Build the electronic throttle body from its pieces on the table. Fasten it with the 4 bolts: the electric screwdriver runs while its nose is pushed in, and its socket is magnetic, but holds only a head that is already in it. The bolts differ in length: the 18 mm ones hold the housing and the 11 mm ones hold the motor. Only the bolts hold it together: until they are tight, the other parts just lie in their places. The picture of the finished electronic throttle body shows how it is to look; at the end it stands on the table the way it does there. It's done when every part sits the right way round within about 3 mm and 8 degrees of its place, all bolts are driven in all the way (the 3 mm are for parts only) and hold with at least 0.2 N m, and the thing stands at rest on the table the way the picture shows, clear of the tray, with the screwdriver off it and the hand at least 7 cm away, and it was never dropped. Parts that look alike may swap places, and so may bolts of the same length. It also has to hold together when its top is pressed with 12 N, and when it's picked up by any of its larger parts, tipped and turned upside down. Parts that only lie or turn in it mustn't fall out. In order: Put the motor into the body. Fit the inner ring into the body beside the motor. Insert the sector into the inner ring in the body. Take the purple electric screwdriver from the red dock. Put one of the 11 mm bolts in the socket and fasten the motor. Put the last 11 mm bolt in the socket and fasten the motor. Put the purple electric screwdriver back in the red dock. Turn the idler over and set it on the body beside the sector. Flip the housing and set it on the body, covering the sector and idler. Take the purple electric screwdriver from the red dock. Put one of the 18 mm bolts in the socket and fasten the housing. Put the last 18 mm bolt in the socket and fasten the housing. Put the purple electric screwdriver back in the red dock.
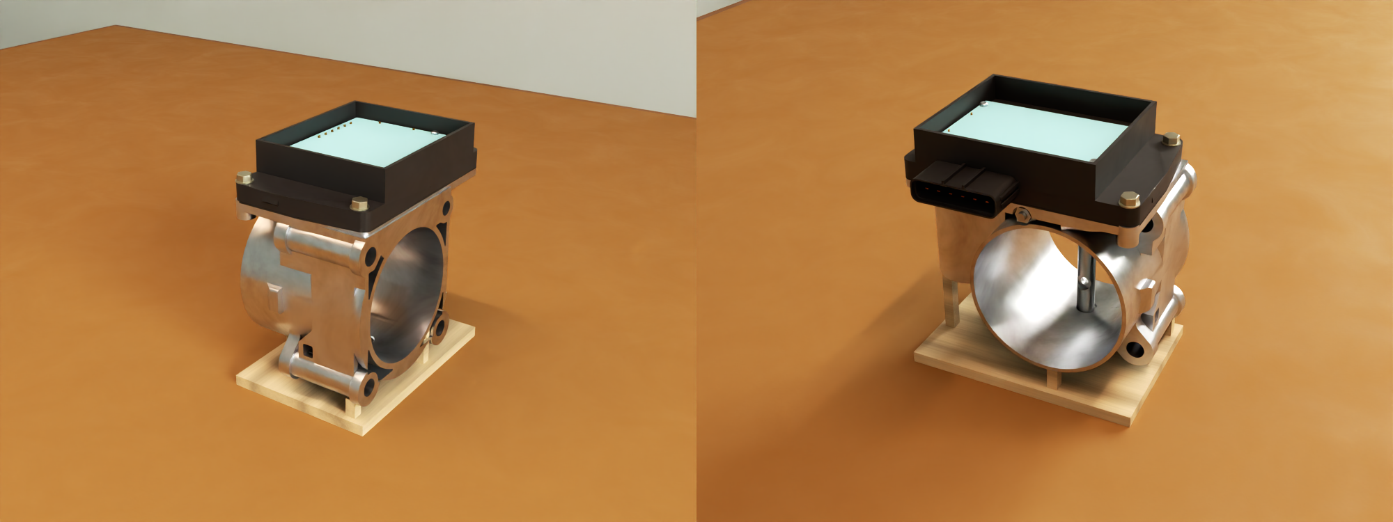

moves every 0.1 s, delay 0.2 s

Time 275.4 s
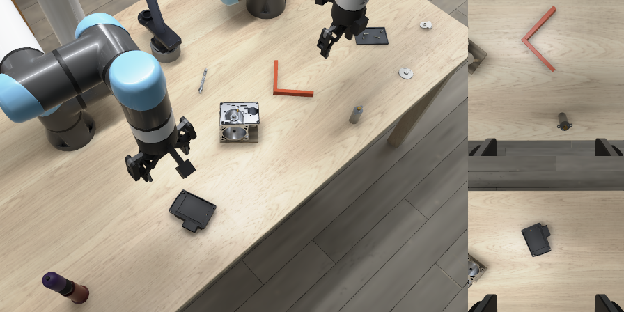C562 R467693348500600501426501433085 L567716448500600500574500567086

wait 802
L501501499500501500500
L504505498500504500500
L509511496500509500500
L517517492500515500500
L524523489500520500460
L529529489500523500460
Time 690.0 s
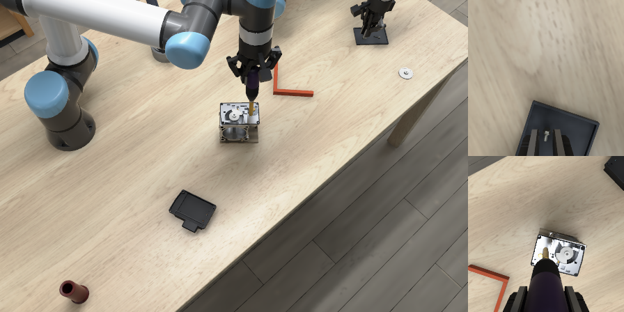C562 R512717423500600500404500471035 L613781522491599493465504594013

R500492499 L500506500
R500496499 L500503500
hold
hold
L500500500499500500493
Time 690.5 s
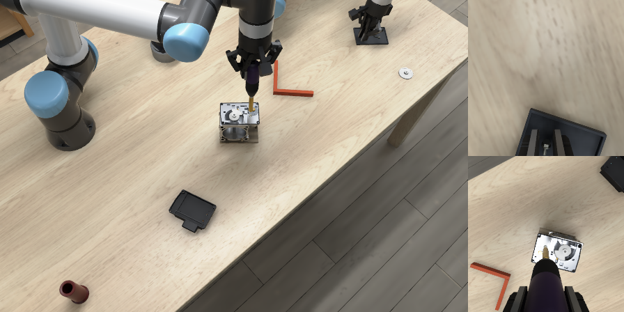C562 R511712423500600500404500471035 L612784522491599492465504594013

hold
hold
hold
L500500500
L500497500501500500497
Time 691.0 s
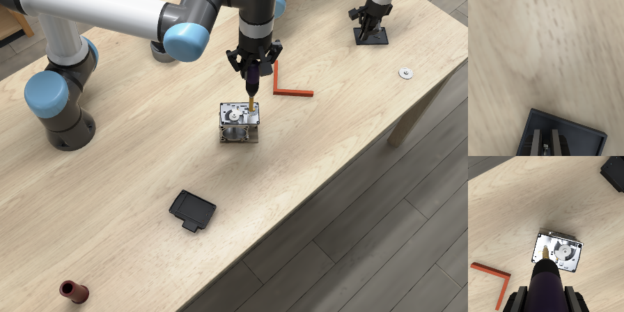C562 R512712423500600500404500471035 L612784522491599491465505594008

L500494499501500500497
L501494494501500499497
L500497488502500499497
L499499484503500498497
L499499482503500497497
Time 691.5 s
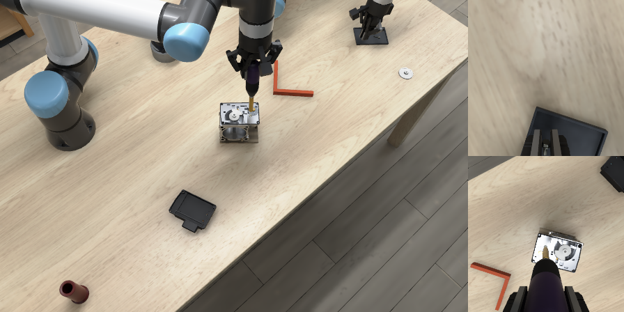C562 R512712423500600500404500471035 L612782521492599493465504594008

L500499482503500496500
L500499482502500496500
L500500484502500497500
L501501488502500498500
L501504494501500499500
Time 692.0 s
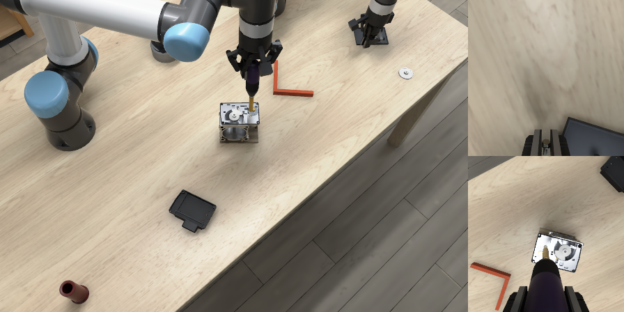C562 R512712423500600500404500471035 L612782511498600499465500594008

L500506499
L500507501
L500507500
L500505500
L500502500500500499504
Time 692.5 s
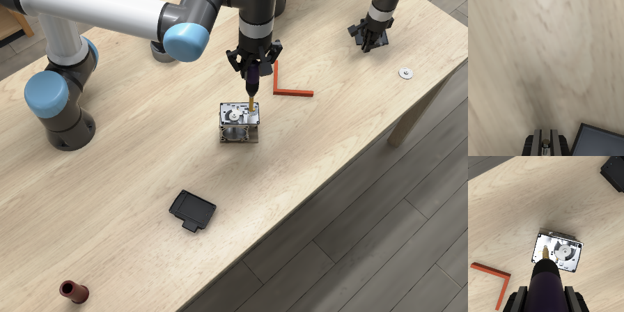C562 R512712423500600500404500471035 L613784508499600500465499594008

hold
L500501500500500500500
L500500500
hold
L503499501
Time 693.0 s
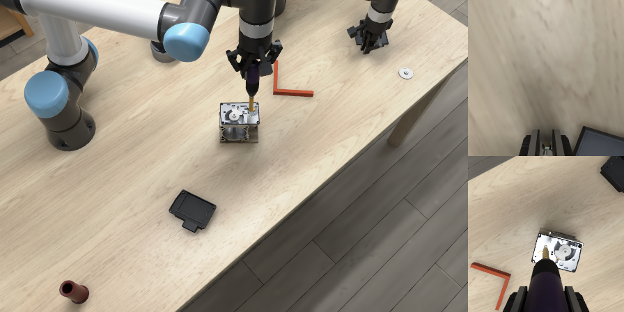C562 R512712423500600500404500471035 L612785508500600500465500594012

L506500502
L508501503
L509501504
L507501503
L504502501
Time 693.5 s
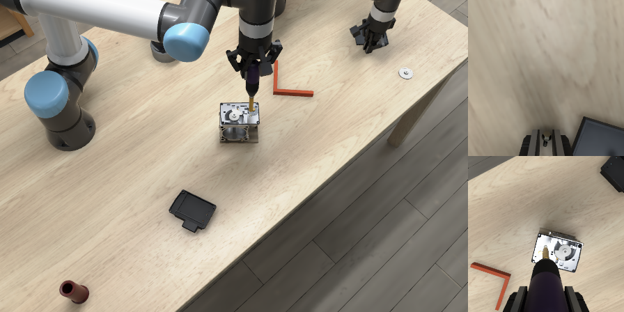C562 R512712423500600500404500471035 L615785509500600500465500594012

hold
L501500500
hold
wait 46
L501500501
hold
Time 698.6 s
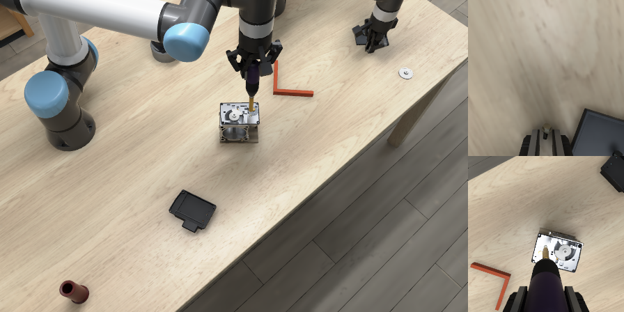C562 R512712423500600500404500471035 L617786510500600500465500594012

L501500500
L500500500500500500488
L500500500
hold
hold
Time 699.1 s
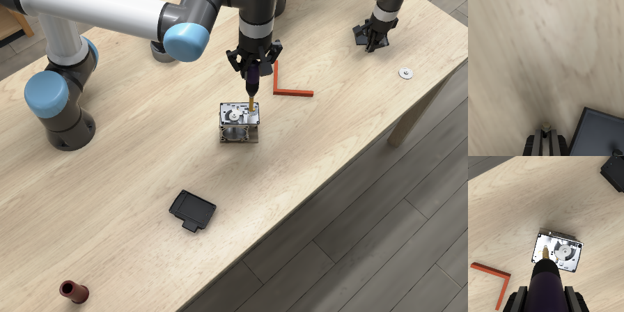C562 R512712423500600500404500471035 L617786510500600500465500594007

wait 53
L500499500
L500496500
L498490498500500501500
L495482493499500504500
L490476487497500508500
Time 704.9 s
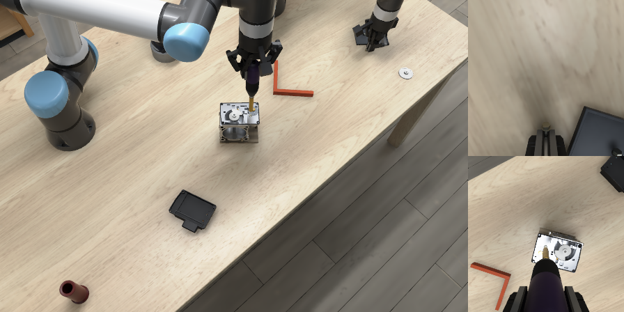C562 R512712423500600500404500471035 L617785510500600500465500594003

R500497500 L483471481495499512500
R500495500 L477468475494499516500
R500494500 L475467468494500518500
R500493500 L474471465493500519500
R500490500 L472475463493499519500
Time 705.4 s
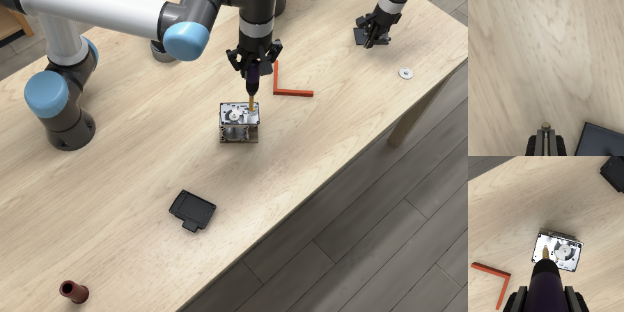C562 R512712423500600500404500471035 L611774503487599495464500593003

R500488501 L472479463493499519500
R501486500501500500500 L471480462493499519500
R503485500 L471482461493499519500
R506483500 L471483461493499518500
R507482500 L470485461493499518500
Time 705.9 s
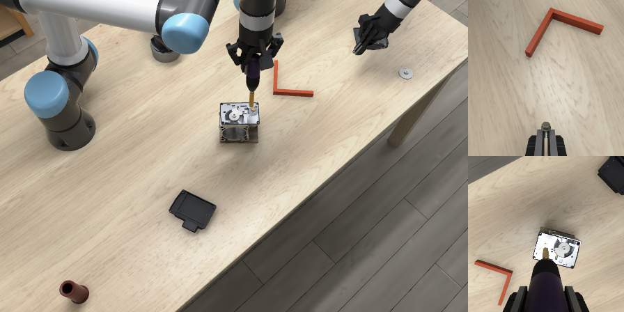C562 R512706423500600500404500471035 L595758482454587482464500593003

R510480500 L469486461493499519500
R514479500 L469487461493499519500
R519479500 L468487461493499518500
R522480501 L467489461493499518500
R525481500 L465490461493499519500
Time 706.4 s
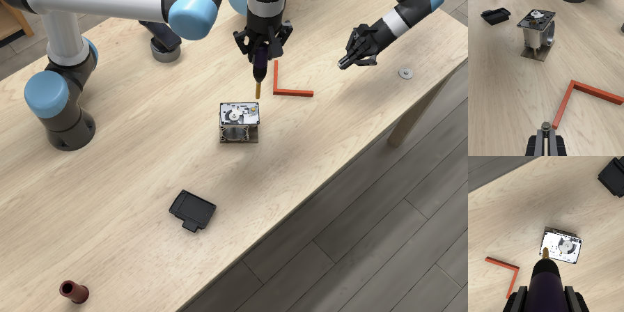C562 R516697423500600501404500471035 L581750462431567473463499593003

R526484499500499500500 L464491462493499519500
R527488499 L464490464493499518500
R525492499501500500500 L464490466493499518500
R520498499 L464493469494499516500
R515502500 L465496473495500514500
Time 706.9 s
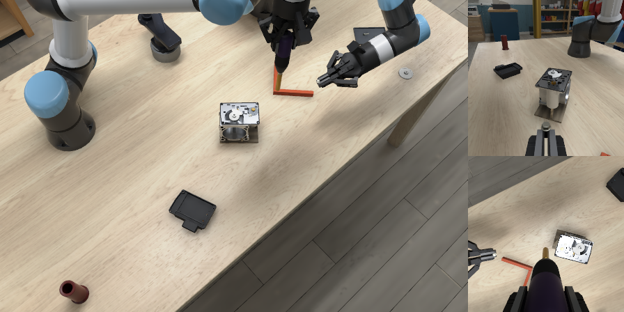C562 R529687423499600500404500471035 L562744441414539466463498593003

R511504500 L469498480497500510500
R507504500 L477499486498499506500
R504504500 L486500492499499503500
R501503500 L492501496
R500501499
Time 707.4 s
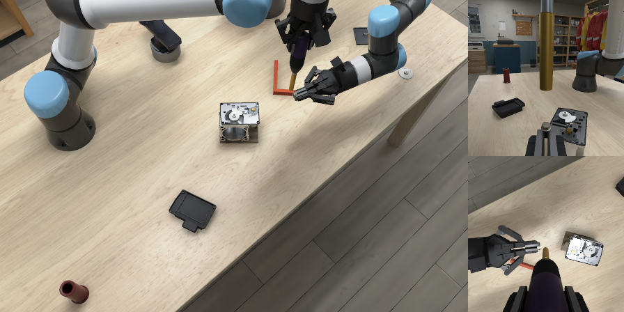C562 R538688423499600501404500471035 L543741426408514463463498593003

hold
hold
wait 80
R500501500
R500504501
R501507501
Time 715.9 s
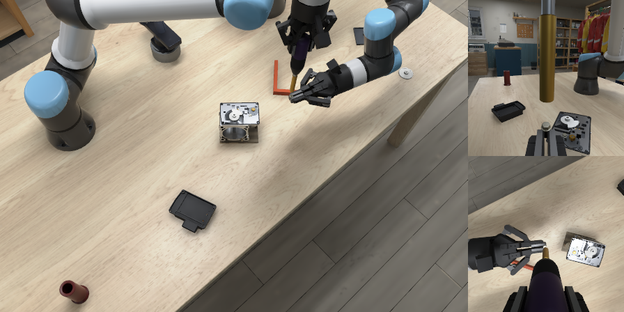C562 R538689423499600501404500471035 L541741425408513463463498593003

R501508500
R500507500
R500505500
R500502500 L500499500
hold
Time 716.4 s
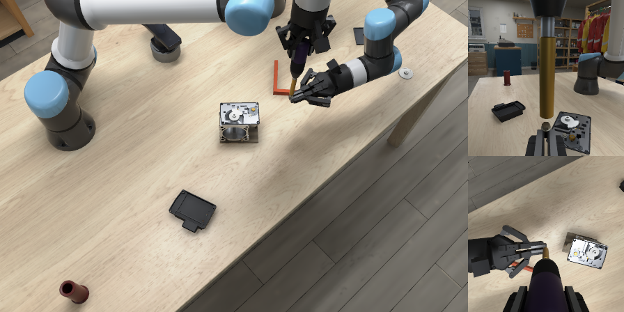C562 R539693423499600501404500471035 L541741425408513463463498593003

hold
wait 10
R500500500
R500501500
R500502500
R500502500
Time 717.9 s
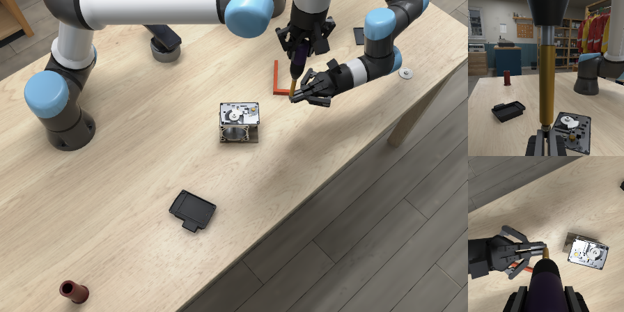C562 R539694423499600501404500471035 L541741425408513463463498593003

R500503500
R500503500
R500504500
R500506500
R500506500
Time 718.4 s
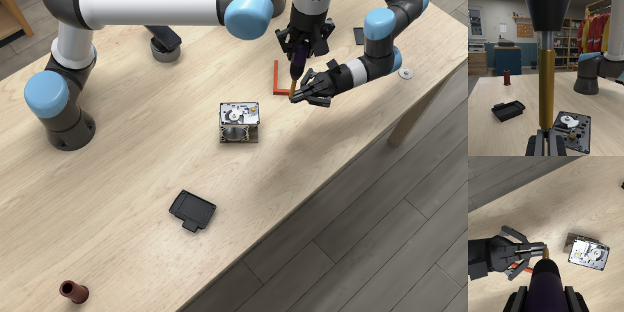C562 R539695423500600501404500471035 L541741425408514463463498593003

hold
R500504500
hold
R500501500
R501499500
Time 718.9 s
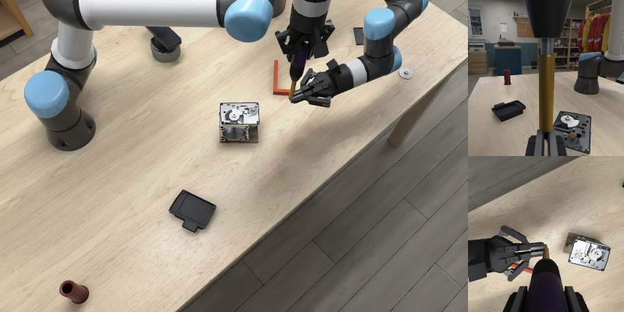C562 R539696423500600502404500471035 L541741425408514463463498593003

R501499500
hold
hold
hold
hold
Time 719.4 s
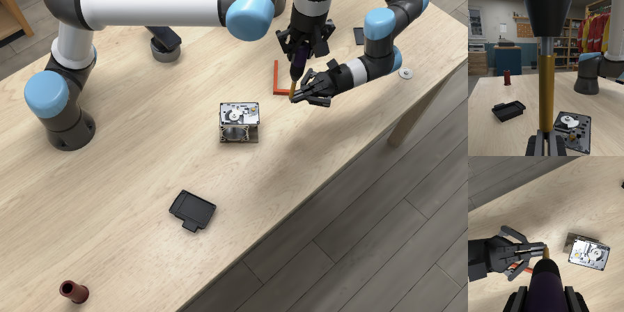C562 R539696423499600501404500471035 L541741425408514463463498593003

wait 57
L499500500500500501514
L499500500500500501511
L500500500
hold
R499497500 L502500501
R499495500 L505500502
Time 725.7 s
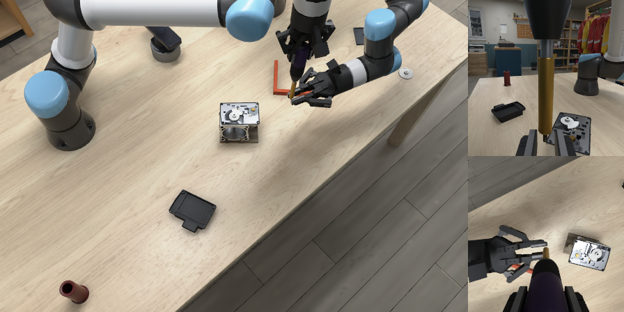C562 R539696423499600501404500471035 L541741425408513463463497593017

R496493501 L512500505501500499500
R490494504 L521501509504500498500
R482497507 L531502513509499496500
R476503510499500500500 L537504516514497494500
R471511512 L541505519519496493500
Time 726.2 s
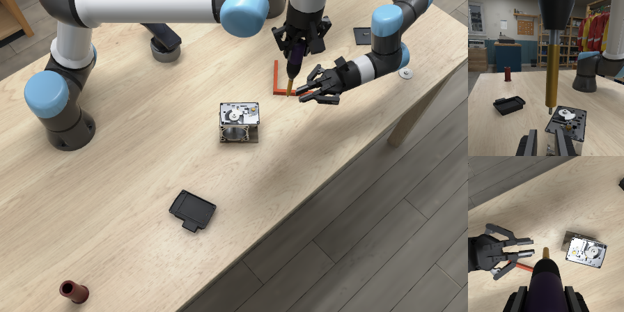C562 R536694425500600501404500471035 L548741428408516464462494592017

R468520512 L544507523522495491500
R471527510 L544507524523493490500
R476529508 L543508525524491489500
R482526505499500500500 L543507525524490488500
R489519503 L543506524523490488500
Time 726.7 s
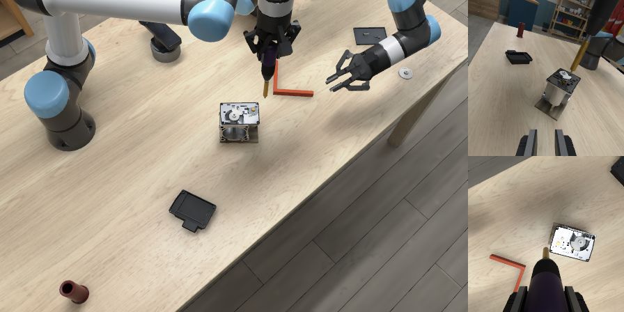C562 R520705430500600501404500471035 L572745440416542466450466580017

R494513501 L543505523522489488540
R497508500 L544506524521487488540
R499504500 L544507524520486488540
L543508523519486488523
L544508524518485487500
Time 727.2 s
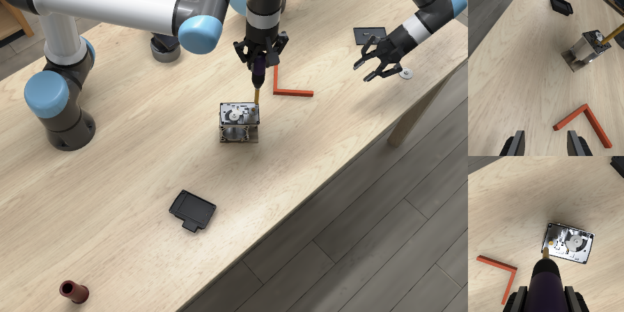C562 R516714431500600500404500471035 L595748454435571473427451548056

L544510525517484486500
L542513526516483486500
L541515525516482486500
L541517524515481485500
L540519522513480484500
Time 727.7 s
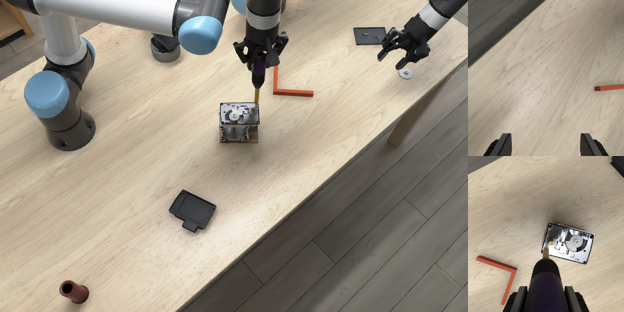C562 R516714431500600500404500471035 L617753467457588482410459512064

L539521521511481484500
L537524520510481484500
L532526517509483485500
L522524513506487488500
L512519508504492492500
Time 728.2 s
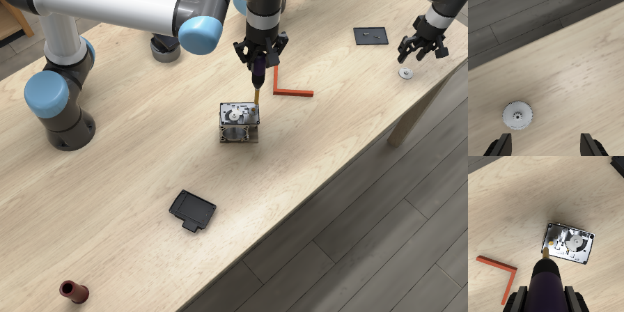C562 R516714431500600500404500471035 L640765481489599495406488467064

L506513504502496495500
L501507501
L500503500
hold
hold
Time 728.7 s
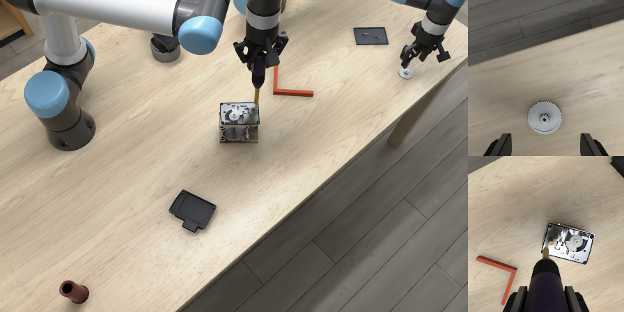C562 R516714431500600500404500471035 L645773484499600499410499457064

hold
hold
hold
hold
hold
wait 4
